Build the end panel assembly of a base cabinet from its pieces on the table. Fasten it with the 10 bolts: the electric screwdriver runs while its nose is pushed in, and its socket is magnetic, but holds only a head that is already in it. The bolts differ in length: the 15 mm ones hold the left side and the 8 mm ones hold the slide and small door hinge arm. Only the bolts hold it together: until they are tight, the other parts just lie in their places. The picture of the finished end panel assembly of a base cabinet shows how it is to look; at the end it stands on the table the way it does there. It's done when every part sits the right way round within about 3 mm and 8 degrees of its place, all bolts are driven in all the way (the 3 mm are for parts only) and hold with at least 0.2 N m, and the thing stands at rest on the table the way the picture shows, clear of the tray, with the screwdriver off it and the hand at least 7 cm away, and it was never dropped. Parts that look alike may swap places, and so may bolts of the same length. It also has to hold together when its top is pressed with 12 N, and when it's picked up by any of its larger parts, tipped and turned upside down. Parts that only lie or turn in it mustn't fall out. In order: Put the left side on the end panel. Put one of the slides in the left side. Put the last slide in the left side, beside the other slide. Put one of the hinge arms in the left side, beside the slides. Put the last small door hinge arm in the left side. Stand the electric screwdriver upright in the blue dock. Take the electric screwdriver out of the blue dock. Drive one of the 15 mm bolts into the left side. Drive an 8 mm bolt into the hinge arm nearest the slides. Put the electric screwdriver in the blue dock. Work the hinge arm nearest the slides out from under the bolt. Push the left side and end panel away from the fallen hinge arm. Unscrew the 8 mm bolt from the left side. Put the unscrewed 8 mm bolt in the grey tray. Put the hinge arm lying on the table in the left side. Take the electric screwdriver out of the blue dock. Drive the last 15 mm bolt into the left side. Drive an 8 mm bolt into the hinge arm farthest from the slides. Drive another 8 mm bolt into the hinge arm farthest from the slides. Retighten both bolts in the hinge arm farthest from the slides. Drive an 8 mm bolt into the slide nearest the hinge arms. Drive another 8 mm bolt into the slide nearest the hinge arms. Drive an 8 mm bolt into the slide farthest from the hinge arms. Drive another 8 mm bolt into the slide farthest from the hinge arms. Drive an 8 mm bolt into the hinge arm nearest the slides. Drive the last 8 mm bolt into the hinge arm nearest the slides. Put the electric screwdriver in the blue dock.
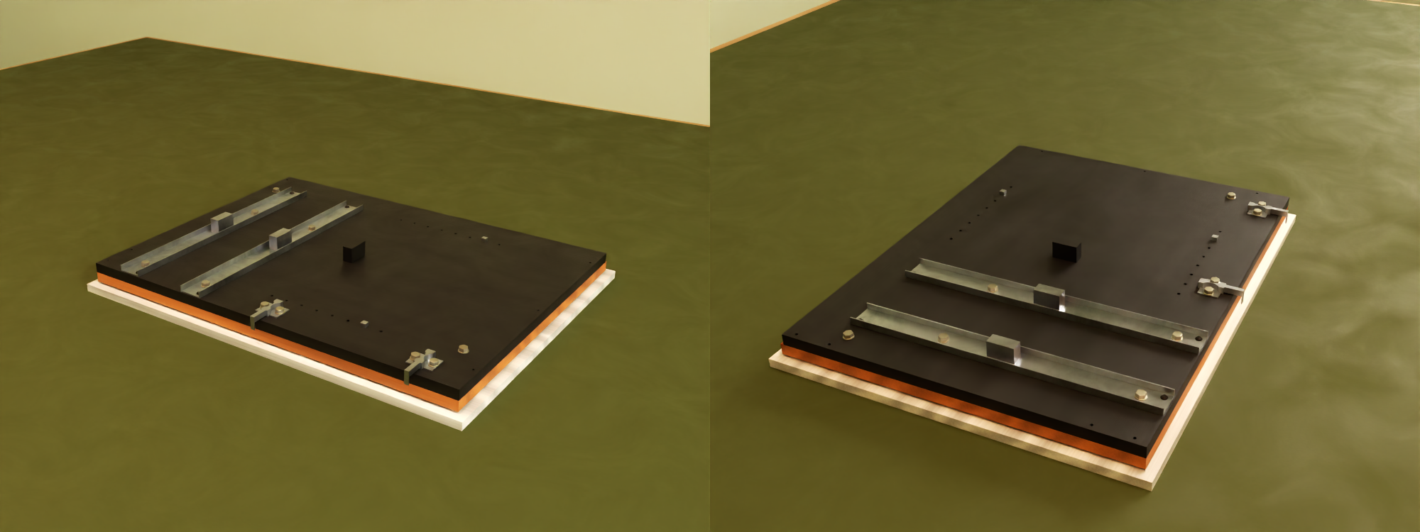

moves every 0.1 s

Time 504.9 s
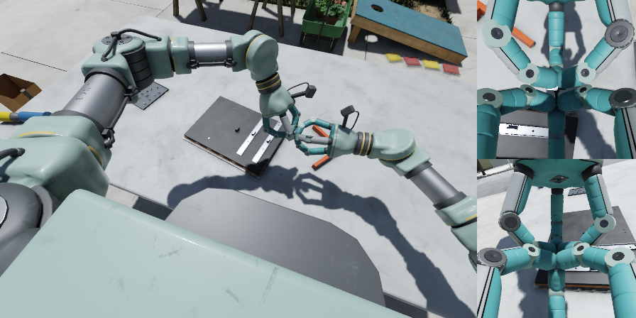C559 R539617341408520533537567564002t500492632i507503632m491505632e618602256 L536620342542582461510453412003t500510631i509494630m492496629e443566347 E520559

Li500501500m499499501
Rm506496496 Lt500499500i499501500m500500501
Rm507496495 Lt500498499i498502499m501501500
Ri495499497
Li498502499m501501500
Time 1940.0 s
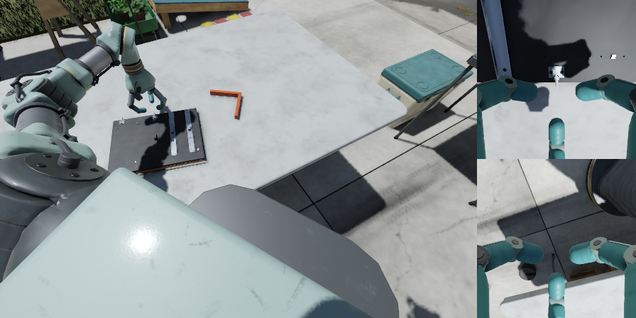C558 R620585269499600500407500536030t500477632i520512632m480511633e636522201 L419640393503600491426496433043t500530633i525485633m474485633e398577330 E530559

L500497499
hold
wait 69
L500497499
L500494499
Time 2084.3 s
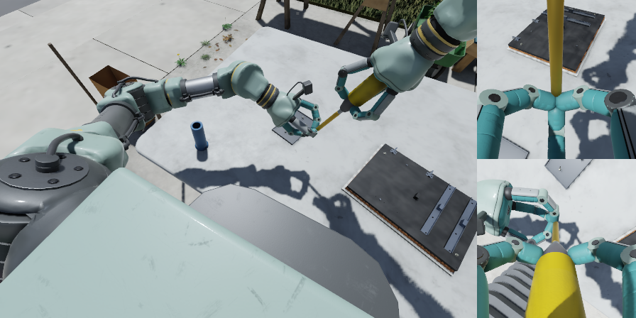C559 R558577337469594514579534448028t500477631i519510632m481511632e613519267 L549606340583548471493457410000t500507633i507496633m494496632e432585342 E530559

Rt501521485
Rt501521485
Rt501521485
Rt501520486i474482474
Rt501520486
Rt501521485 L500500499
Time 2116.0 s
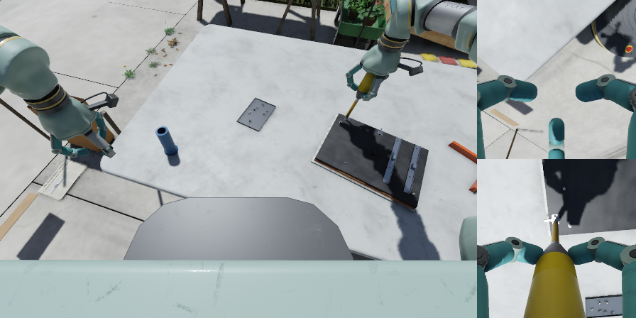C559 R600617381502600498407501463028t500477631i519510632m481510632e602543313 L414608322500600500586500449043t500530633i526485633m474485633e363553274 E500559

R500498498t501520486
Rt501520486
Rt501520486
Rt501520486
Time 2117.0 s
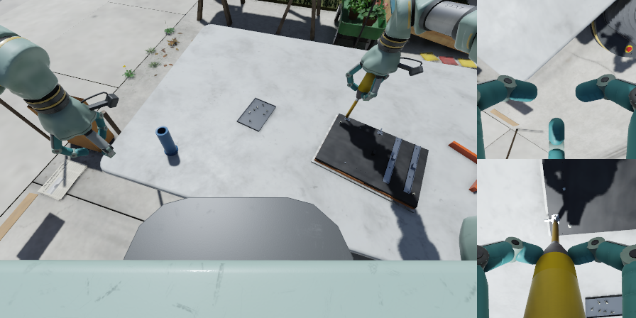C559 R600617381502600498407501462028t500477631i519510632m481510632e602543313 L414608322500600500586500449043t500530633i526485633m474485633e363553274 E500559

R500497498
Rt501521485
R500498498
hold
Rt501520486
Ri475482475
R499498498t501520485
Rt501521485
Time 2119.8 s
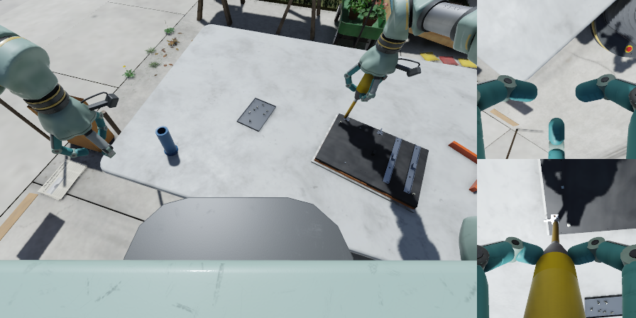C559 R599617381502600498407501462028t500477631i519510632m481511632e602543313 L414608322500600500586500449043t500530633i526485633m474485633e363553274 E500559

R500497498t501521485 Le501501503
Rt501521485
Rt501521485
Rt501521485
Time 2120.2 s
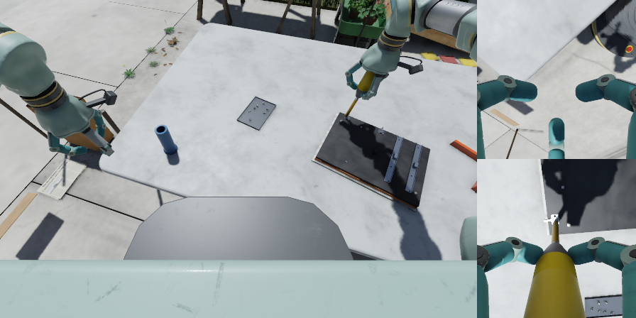C559 R599615382502600498408501462028t500477631i519510632m481511632e602542313 L414606322500600500586500449043t500530633i526485633m474485633e363551273 E500559

Rt501521485
R500498498t501521485
Rt501521485
Rt501521485
Rt501521485
Rt501521485
Rt501521485
Rt501521485
Rt501521485
Rt501521485
R499497497t501521485m521487483
Rt501521485
Rt501521485
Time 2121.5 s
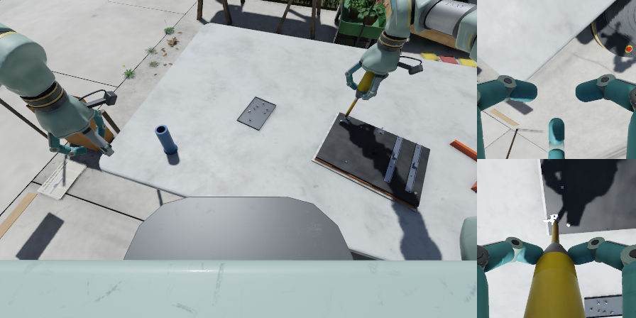C559 R599615382502600498408501462028t500477631i519510632m481511632e603542313 L414606322500600500586500449043t500530633i526485633m474485633e363551273 E500559

Rt501521485i474482475
Rt501521485
Rt501521485
Rt501521485
Rt501521485
Rt501521485
Rt501521485
Rt501521485
Rt501521485
Rt501521485
Rt501521485
Rt501521485
Rt501521485
Rt501521485
Rt501521485
Rt501521485
Rt501521485
Rt501521485
Rt501521485
Rt501521485
Rt501521485
Rt501521485
Rt501521485
Rt501521485
Rt501521485
Rt501521485
Rt501521485
Rt501521485
Rt501521485
Rt501521485
Rt501521485
Rt501521485
Rt501521485
Rt501521485
Rt501521485
Rt501521485
Rt501521485
Rt501521485
Rt501521485
Rt501521485
Rt501521485
R499497498t501521485
Rt501521485
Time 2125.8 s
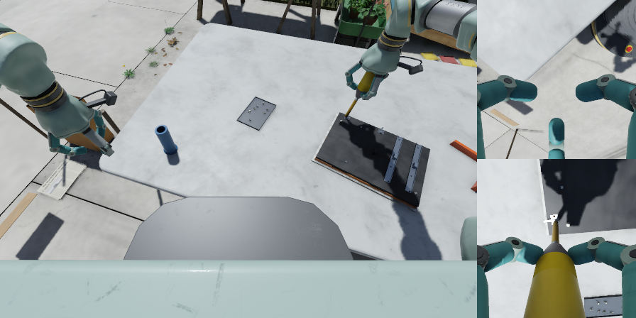C559 R599615382502600498408501462028t500477631i519510632m481510632e603542313 L414606322500600500586500449043t500530633i526485633m474485633e363551273 E500559

Rt501521485
R499498498t501521485
Rt501521485
Rt501521485
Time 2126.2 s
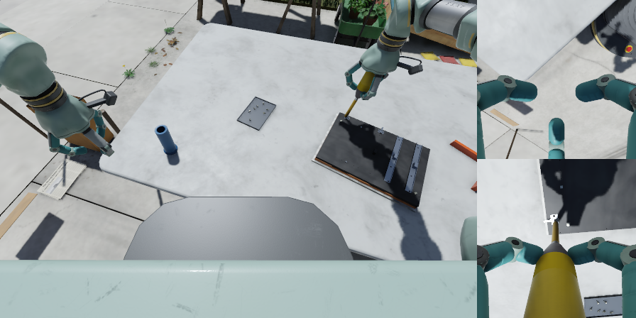C559 R599615382502600498408501462028t500477631i519510632m481510632e603542313 L414606322500600500586500449043t500530633i526485633m474485633e363551273 E500559

Rt501521485
Rt501521485
Rt501521485
Rt501521485
Rt501521485
R500497498t501521485
Rt501521485
Rt501521485
Rt501521485
Rt501521485
Rt501521485
Rt501521485
Rt501521485
Rt501521485
Rt501521485
Rt501521485
Rt501521485
R501498499t501521485
R501499499t501521485
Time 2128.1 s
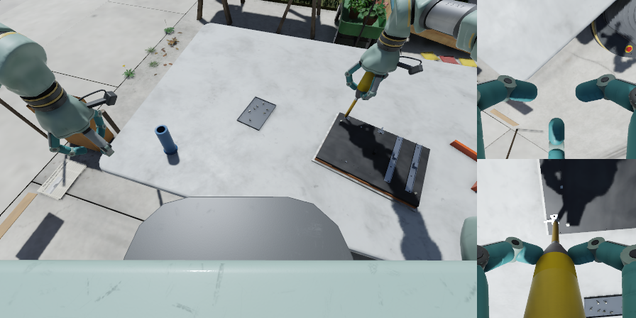C559 R599615382502600498408501462028t500477631i519510632m481510632e603542313 L414606322500600500586500449043t500530633i526485633m474485633e363551273 E500559

R501500499t501521485
R501500499t501521485
R501500499t501521485
Rt501521485
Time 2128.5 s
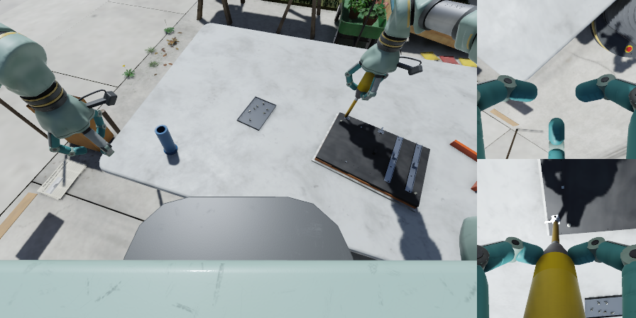C559 R599616382502600498408501462028t500477631i519510632m481510632e602543313 L414606322500600500586500449043t500530633i526485633m474485633e363551273 E500559

Rt501521485i475482476
R500498498t501521485
Rt501521485
Rt501521485
Rt501521485i474481475
Rt501521485
Rt501521485
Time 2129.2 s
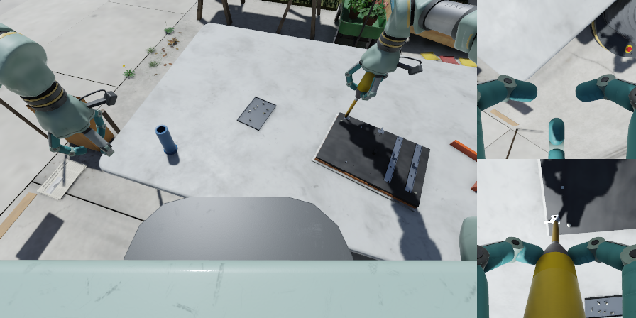C559 R599616382502600498408501462028t500477631i519510632m481510632e602543314 L414606322500600500586500449043t500530633i526485633m474485633e363551273 E500559

Rt501521485i475482476
Rt501521485
Rt501521485
Rt501521485i474481475
Rt501521485
R501498497t501521485
Rt501521485i475482476
Rt501521485
R501498498t501521485i474481475
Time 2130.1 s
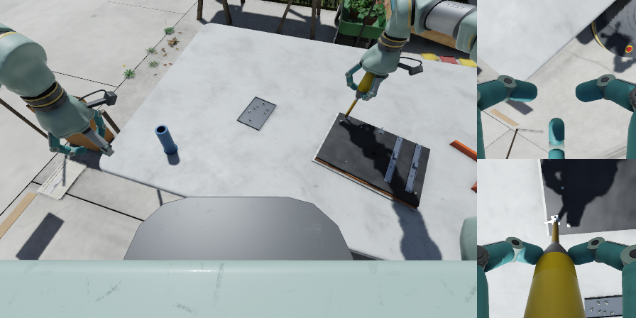C559 R599616382501600498408501462028t500477631i518510632m481510632e603543313 L414606322500600500586500449043t500530633i526485633m474485633e363551273 E500559

R501498499t501521485
R500498500t501521485
R499498500t501521485i475482476
hold
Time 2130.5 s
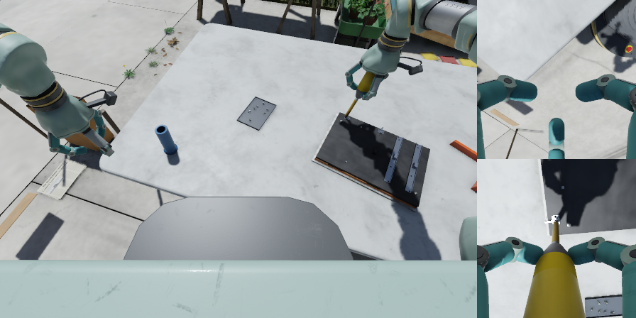C559 R599616382501600498407500462028t500477631i519510632m481511632e602543314 L414606322500600500586500449043t500530633i526485633m474485633e363551273 E500559

R498499498
Rt501521485
R499498497t501521485
R501498496t501520485
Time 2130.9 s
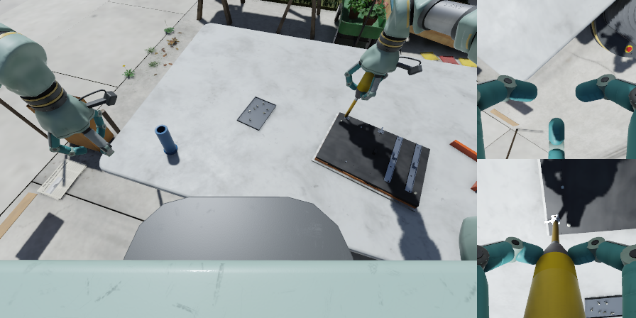C559 R599616382502600498408501462028t500477631i519510632m481510632e602543314 L414606322500600500586500450043t500530633i526485633m474485633e363551274 E500559

R502498497t501520485i474481475
Rt501521485
R502498499t501521485
R501498499t501521485
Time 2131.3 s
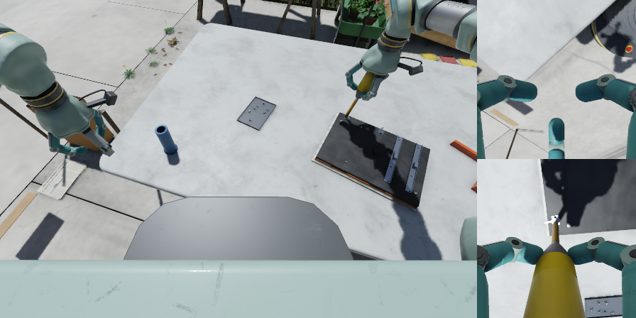C559 R599616382501600498408500462028t500477631i518510632m481511632e603543313 L414606322500600500586500449043t500530633i526485633m474485633e363551273 E500559

R499498499t501521485i475482476
hold
Rt501521485
Rt501521485
Rt501521485
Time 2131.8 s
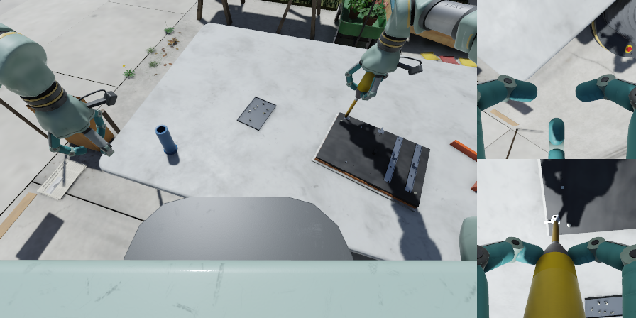C559 R599616382502600498408501462028t500477631i519510632m481510632e602543314 L414606322500600500586500449043t500530633i526485633m474485633e363551273 E500559

Rt501521485
Rt501521485
Rt501521485
Rt501521485
Rt501521485
Rt501521485
Rt501521485
Rt501521485
Rt501521485
Rt501521485
Rt501521485
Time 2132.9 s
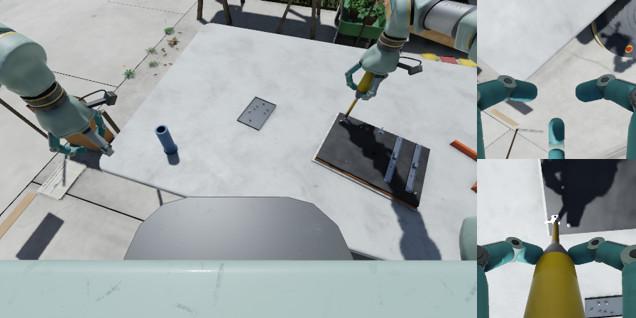C559 R599616382502600498408501462028t500477631i519510632m481510632e602543314 L414606322500600500586500449043t500530633i526485633m474485633e363551273 E500559

Rt501521485
Rt501521485
Rt501521485
Rt501521485
Rt501521485
Rt501521485
Rt501521485
Rt501521485
Rt501521485
Rt501521485
Rt501521485
Rt501521485
Rt501521485
Rt501521485
Rt501521485
Rt501521485
Rt501521485
Rt501521485
Rt501521485
Rt501521485
Rt501521485
Rt501521485
Rt501521485
Rt501521485
Rt501521485
Rt501521485
Rt501521485
Rt501521485
Rt501521485
Rt501521485
Rt501521485
Rt501521485
Rt501521485
Rt501521485
Rt501521485
Rt501521485
Rt501521485
Rt501521485
Rt501521485
Rt501521485
Rt501521485
Rt501521485
Rt501521485
Rt501521485
Rt501521485
Rt501521485
Rt501521485
Rt501521485
Rt501521485
Rt501521485
R501498497t501521485
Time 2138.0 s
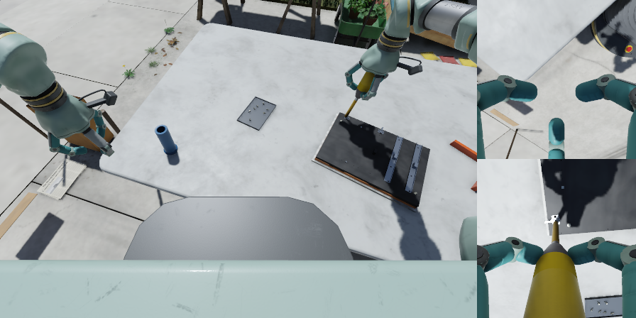C559 R599616382502600498408501462028t500477631i519510632m481510632e602543314 L414606322500600500586500449043t500530633i526485633m474485633e363551273 E500559

R501497497t501521485
Rt501521485
Rt501521485i474481475
Rt501521485
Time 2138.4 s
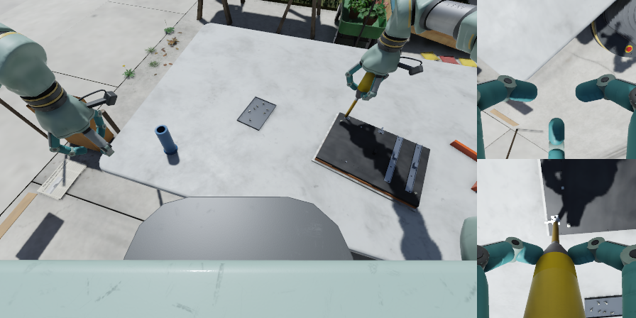C559 R599616382501600498408501462028t500477631i518510632m481510632e603543313 L414606322500600500586500449043t500530633i526485633m474485633e363551273 E500559

hold
Rt501521485i475482476
Rt501521485
Rt501521485
Ri474481475
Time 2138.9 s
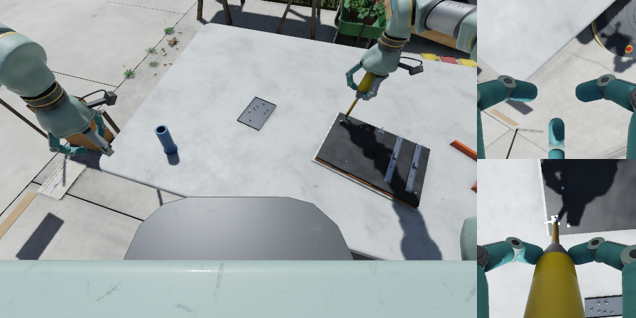C559 R599615382501600498408500462028t500477631i519510632m481510632e603543313 L414606322500600500586500449043t500530633i526485633m474485633e363551273 E500559

hold
Rt501521485
Rt501521485i475482476m521488483
Rt501521485
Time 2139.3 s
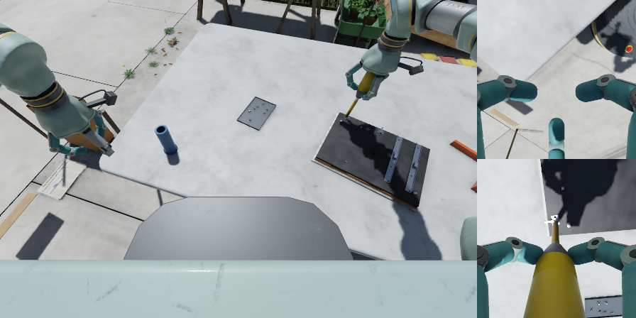C559 R599615382502600498408501462028t500477631i519510632m481511632e603543313 L414606322500600500586500450043t500530633i526485633m474485633e363551273 E500559

Rt501521485
Rt501521485
Rt501521485
Rt501521485
Rt501521485
Rt501521485
Rt501521485
Rt501521485
R499497499t501521485
Rt501521485
Rt501521485
R499497498t501521485
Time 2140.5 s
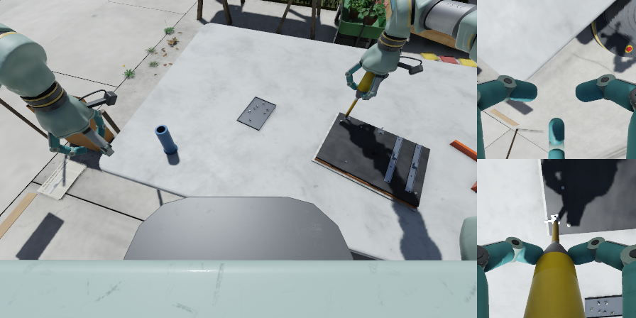C559 R599615382502600498408501462028t500477631i519510632m481511632e602543313 L414606322500600500586500449043t500530633i526485633m474485633e363551273 E500559

Rt501521485
Rt501521485
Rt501521485
Rt501521485
Rt501521485
Rt501521485
Rt501521485
Rt501521485
Rt501521485
Rt501521485
Rt501521485
Rt501521485
Rt501521485m521487483
Rt501521485
Rt501521485
Rt501521485
Rt501521485
Rt501521485
Rt501521485
R499498499t501521485
Rt501521485
Rt501521485
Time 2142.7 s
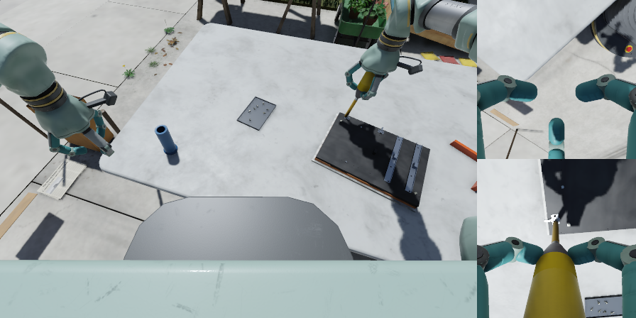C559 R599615382502600498408501462028t500477631i519510632m481510632e602543313 L414606322500600500586500449043t500530633i526485633m474485633e363551273 E500559

Rt501521485
Rt501521485
Rt501521485
Rt501521485
Rt501521485
Rt501521485
Rt501521485
Rt501521485
Rt501521485
Rt501521485
Rt501521485
Rt501521485
Rt501521485
Rt501521485
Rt501521485
Rt501521485
Rt501521485
Rt501521485
R500497497t501521485e498506502
R501497496t501521485
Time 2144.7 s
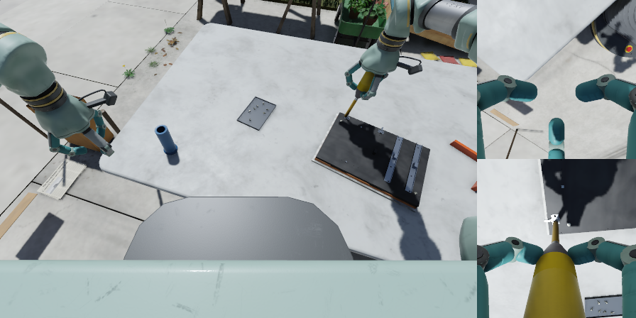C559 R599615382502600498408501462028t500477631i519510632m481510632e602543314 L414606322500600500586500449043t500530633i526485633m474485633e363551273 E500559

R501497495t501521485
Rt501521485
Rt501521485
Rt501521485
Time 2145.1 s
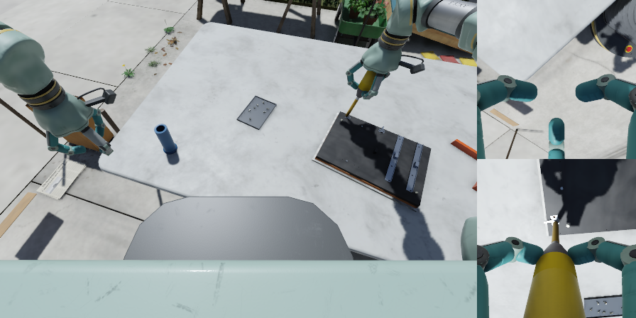C559 R599614381502600498408501462028t500477631i519510632m481510632e604542313 L414605322500600500586500450043t500530633i526485633m474485633e363551273 E500559

Rt501521485
Rt501521485
Rt501521485
Rt501521485
Rt501521485
Rt501521485
Rt501521485
Rt501521485
Rt501521485
Rt501521485
Rt501521485
Rt501521485
Rt501521485
Rt501521485
Rt501521485
Rt501521485
R499498500t501521485
Rt501521485
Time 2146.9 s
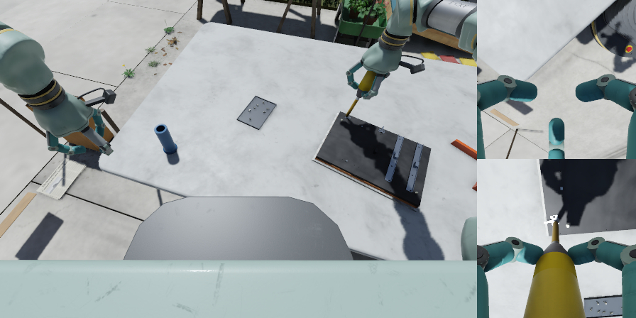C559 R599614381502600498408501462028t500477631i519510632m481510632e604542313 L414605322500600500586500449043t500530633i526485633m474485633e363551273 E500559

R499498500t501521485
Rt501521485
Rt501521485
Rt501521485
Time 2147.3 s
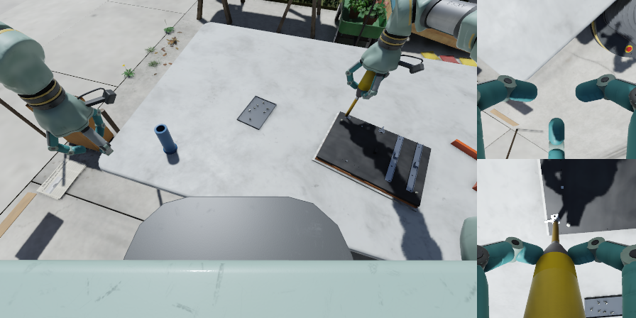C559 R599614382502600498408501462028t500477631i519510632m481510632e603543313 L414605322500600500586500449043t500530633i526485633m474485633e363551273 E500559

Rt501521485
Rt501521485
Rt501521485
Rt501521485
Rt501521485
Rt501521485
Rt501521485
Rt501521485
Rt501521485
Rt501521485
Rt501521485
Rt501521485
Rt501521485
Rt501521485
Rt501521485
Rt501521485
Rt501521485
Rt501521485
Rt501521485
Rt501521485
Rt501521485
Rt501521485
Rt501521485
Rt501521485
Rt501521485
Rt501521485
Rt501521485
Rt501521485
Rt501521485
Rt501521485
Rt501521485
Rt501521485
Rt501521485
Rt501521485
Rt501521485
Rt501521485
Rt501521485
Rt501521485
Rt501521485
Rt501521485
Rt501521485
Rt501521485
Rt501521485
Rt501521485
Rt501521485
Rt501521485
Rt501521485
Rt501521485
Rt501521485
Rt501521485
R500498499t501521485
Rt501521485
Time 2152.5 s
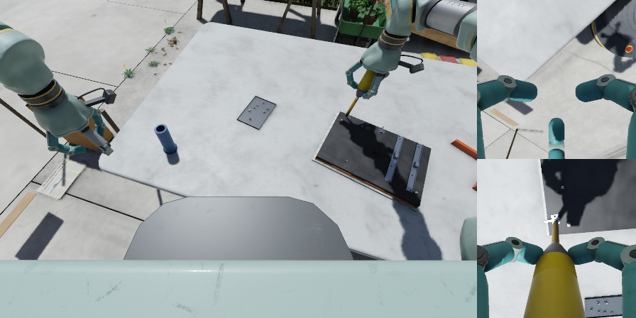C559 R599614382502600498408501462028t500477631i519510632m481510632e603543313 L414605322500600500586500449043t500530633i526485633m474485633e363551273 E500559

Rt501521485
Rt501521485
hold
hold
Rt501521485
hold
hold
hold
hold
hold
hold
hold
hold
hold
hold
hold
hold
hold
hold
hold
hold
hold
hold
hold
hold
hold
hold
Rt501521484
Rt501521484
hold
Rt501521485
Rt501521485
Rt501521485
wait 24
R500498498
R500499498
hold
R500500498
hold
hold
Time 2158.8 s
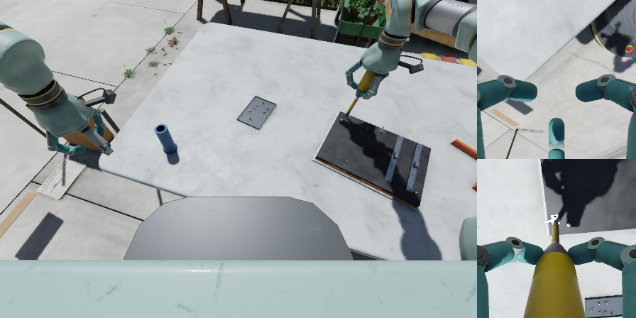C559 R599615382502600498408501462028t500477631i519510632m481510632e603543314 L414605322500600500586500450043t500530633i526485633m474485633e363551274 E500559

R500498498t501521485i475482477
Rt501520485
Rt501520485
Rt501521485i474482476
Rt501521484
hold
Rt501521485i475482476
Rt501520485
Rt501520485
Rt501521485
hold
Rt501521485
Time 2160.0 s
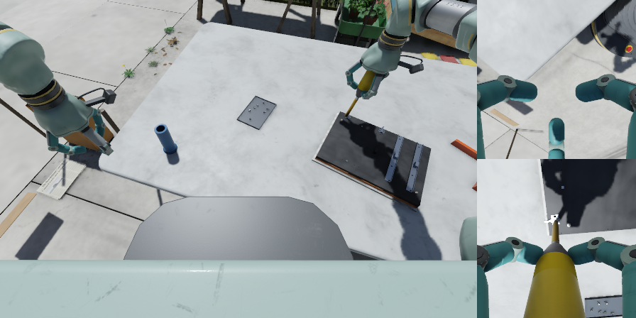C559 R599615382502600498408501462028t500477631i519510632m481510632e603543313 L414605322500600500586500450043t500530633i526485633m474485633e363551274 E500559

Rt501520485
Rt501520485
hold
Rt501521484
Rt501521484
Rt501521485
Rt501520485
Rt501520485
Rt501521485
hold
Rt501521485
Rt501520485
Rt501520485
Rt501521485
hold
Rt501521485
Rt501520485
Rt501520485
Rt501521485
hold
Rt501521485
Rt501520485
Rt501520485
Rt501521485
hold
Rt501521485
Rt501520485
Rt501520485
Rt501521485
hold
Rt501521485
Rt501520485
Rt501520485
Rt501521485
hold
Rt501521485
Rt501520485
Rt501520485
Rt501521485
hold
Rt501521485
Rt501520485
R499502499t501520485
R499505499t501521485
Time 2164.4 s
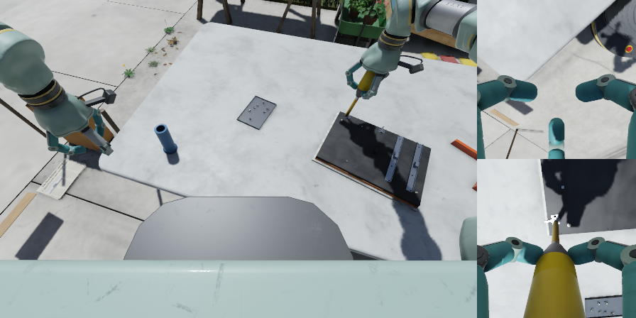C559 R599615382502600498408501462028t500477631i519510632m481510632e603543313 L414605322500600500586500449043t500530633i526485633m474485633e363551273 E500559

R499506498t501521485i475482477
R500506498t501520485m521488483
hold
Rt501520486
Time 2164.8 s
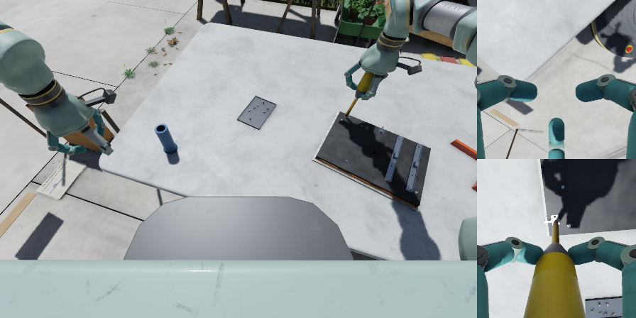C559 R599616383502600498408501462028t500477631i519510632m481511632e602544314 L414605322501600500586500450043t500530633i526485633m474485633e363551274 E500559

Rt501520486
Ri475482478
hold
hold
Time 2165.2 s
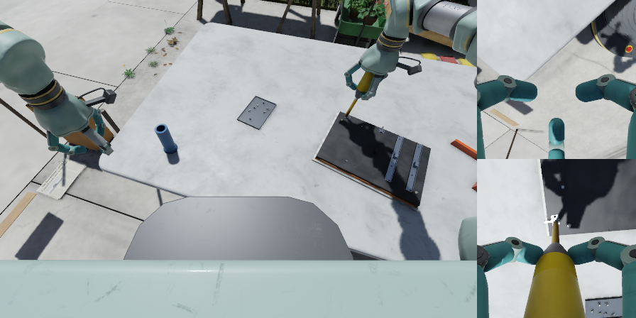C559 R599616383502600498408501462028t500477631i519510632m481511632e602544314 L414605322501600500586500450043t500530633i526485633m474485633e363551274 E500559

Rt501520485
Rt501520485
Rt501520486
R501503499t501520486
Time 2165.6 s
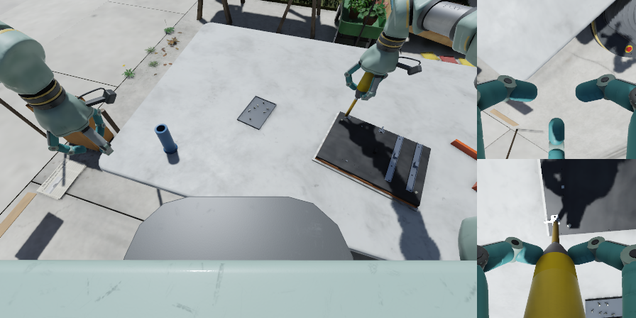C559 R599616383502600498408501462028t500477631i519510632m481511632e602544314 L414605322501600500586500449043t500530633i526485633m474485633e363551274 E500559

R500504499t501520486
Rt501521485
Rt501521485
Rt501520486
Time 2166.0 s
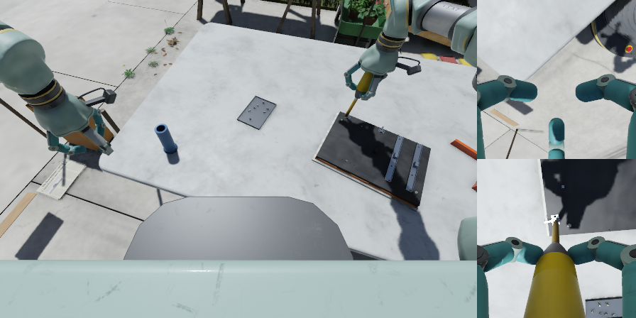C559 R599616383502600498408501462028t500477631i519510632m482511632e602544314 L414605322501600500586500449043t500530633i526485633m474485633e363551274 E500559

Rt501520486
R501503498t501520486i475483478
Rt501520486
Rt501520486m521487484
